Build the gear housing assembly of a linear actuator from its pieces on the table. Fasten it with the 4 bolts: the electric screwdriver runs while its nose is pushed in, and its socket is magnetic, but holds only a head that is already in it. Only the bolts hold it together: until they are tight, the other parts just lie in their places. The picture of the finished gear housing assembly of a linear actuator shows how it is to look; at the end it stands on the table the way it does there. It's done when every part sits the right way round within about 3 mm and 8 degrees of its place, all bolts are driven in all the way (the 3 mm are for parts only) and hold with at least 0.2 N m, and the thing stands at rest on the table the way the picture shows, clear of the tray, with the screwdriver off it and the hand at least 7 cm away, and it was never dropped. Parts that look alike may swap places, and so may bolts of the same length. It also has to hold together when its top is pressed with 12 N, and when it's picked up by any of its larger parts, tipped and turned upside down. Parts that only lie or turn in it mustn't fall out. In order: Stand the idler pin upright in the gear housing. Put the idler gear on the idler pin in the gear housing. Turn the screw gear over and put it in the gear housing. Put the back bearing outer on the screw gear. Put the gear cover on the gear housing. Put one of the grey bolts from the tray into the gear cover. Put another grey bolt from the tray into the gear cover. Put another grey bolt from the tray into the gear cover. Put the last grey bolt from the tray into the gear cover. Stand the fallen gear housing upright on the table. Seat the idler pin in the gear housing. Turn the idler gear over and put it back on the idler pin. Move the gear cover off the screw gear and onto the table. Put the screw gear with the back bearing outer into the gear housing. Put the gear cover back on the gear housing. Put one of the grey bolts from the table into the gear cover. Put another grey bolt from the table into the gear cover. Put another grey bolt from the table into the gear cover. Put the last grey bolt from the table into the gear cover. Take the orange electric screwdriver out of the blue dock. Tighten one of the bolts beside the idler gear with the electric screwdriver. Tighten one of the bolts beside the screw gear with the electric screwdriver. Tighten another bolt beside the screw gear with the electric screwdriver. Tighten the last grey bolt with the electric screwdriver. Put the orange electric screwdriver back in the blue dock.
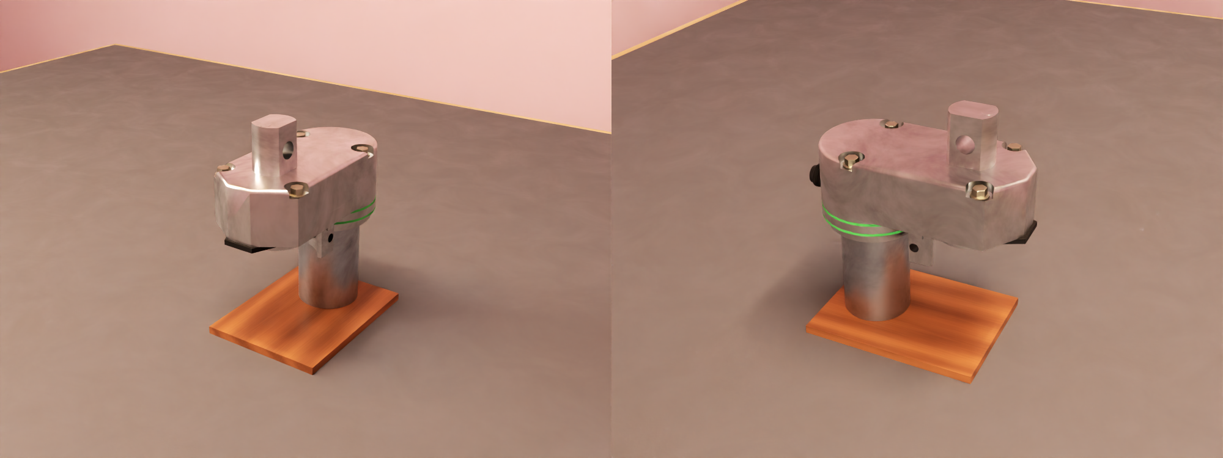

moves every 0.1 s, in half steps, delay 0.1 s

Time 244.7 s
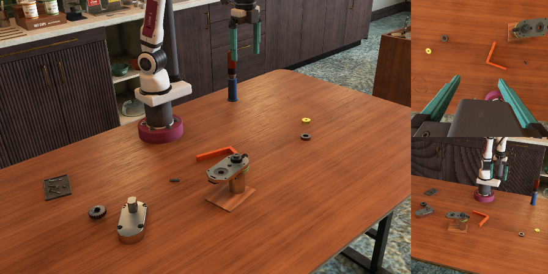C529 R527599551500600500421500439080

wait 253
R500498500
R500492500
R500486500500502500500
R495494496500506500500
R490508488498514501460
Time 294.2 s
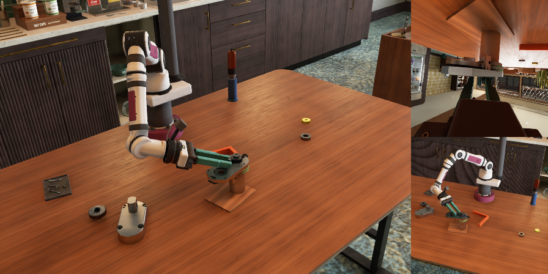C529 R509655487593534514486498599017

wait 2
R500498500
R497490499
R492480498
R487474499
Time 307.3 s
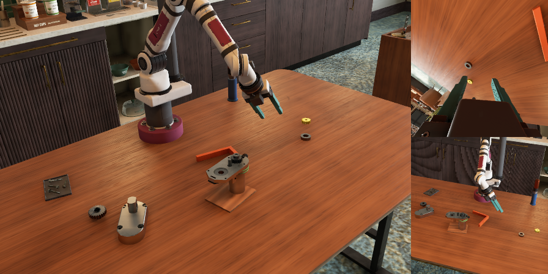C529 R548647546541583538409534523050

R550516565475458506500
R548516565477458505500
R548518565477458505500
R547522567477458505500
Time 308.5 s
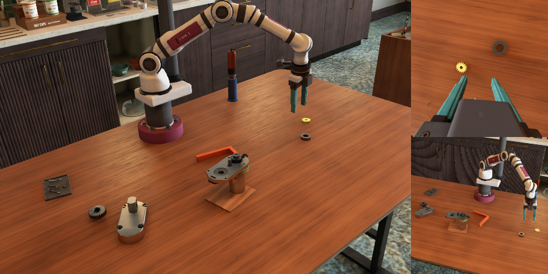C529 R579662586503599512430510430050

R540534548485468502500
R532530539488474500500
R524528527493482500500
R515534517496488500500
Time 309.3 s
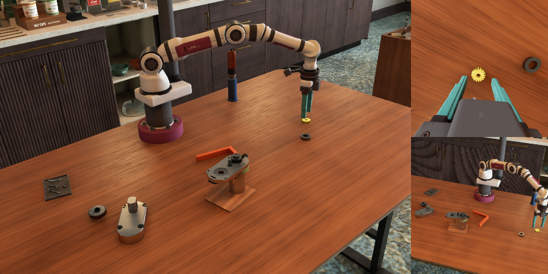C529 R588675597499600500450499413050

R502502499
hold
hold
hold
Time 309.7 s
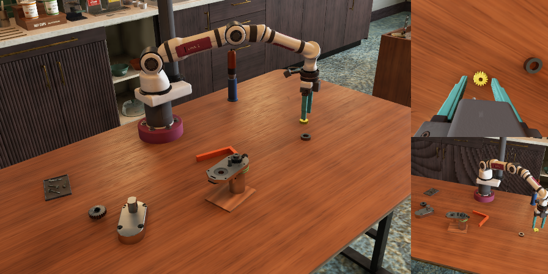C529 R588676597499600500450500413050

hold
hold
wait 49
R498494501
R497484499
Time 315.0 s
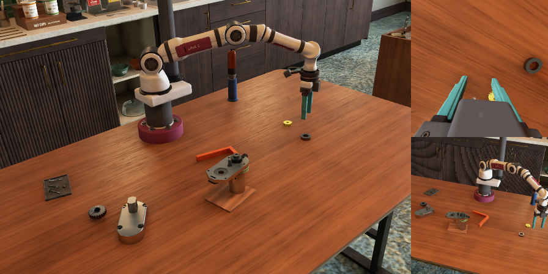C529 R588676597499600500450500413050

R493482497
R488486496
R476490496
R464490495
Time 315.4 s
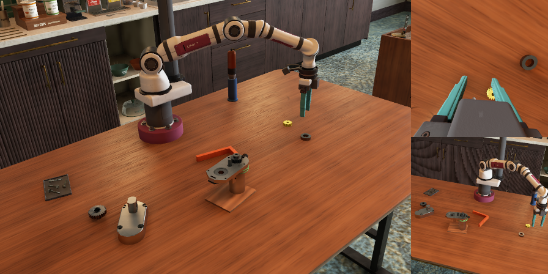C529 R586672597500600500450500413050

R451490490500498500500
R443490488
R446494489
R457496492
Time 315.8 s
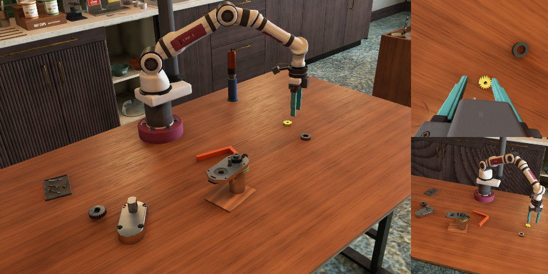C529 R576671595501600500451500413050

R471506495
R482522497
R492530498
R497526499
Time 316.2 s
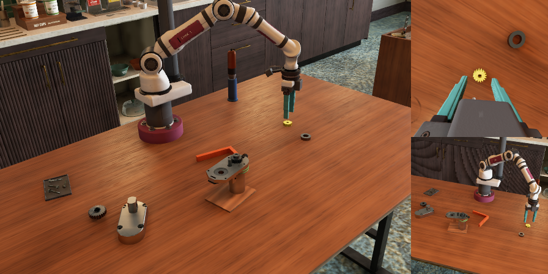C529 R571673594500600500451500413050

R500514500
hold
R500502500
hold
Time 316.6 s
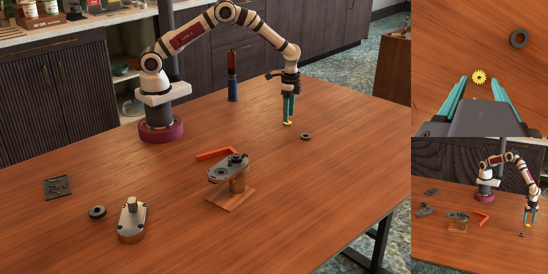C529 R570676594500600500451500413050

hold
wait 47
R498508501500498500500
R497518499
R497524499
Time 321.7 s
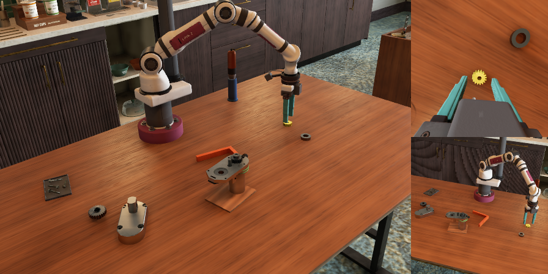C529 R570677594500600500451500413050

R500524500
R500520500
R500516500
R500510500
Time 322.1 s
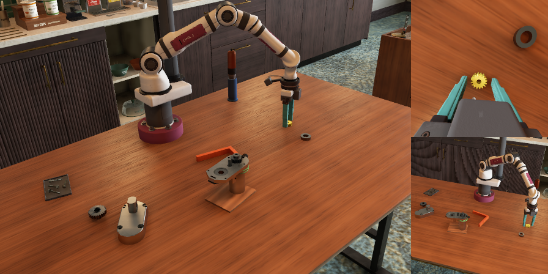C529 R570682594500600500451500413050

hold
R500502500
R500502500500500500460
R500500500501500502460
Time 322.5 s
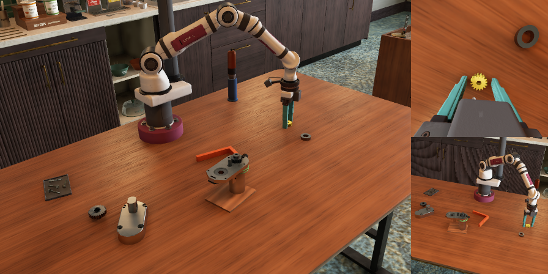C529 R570683594500600500451500413050

R500500500500500500460
R500500500500500500461
hold
hold
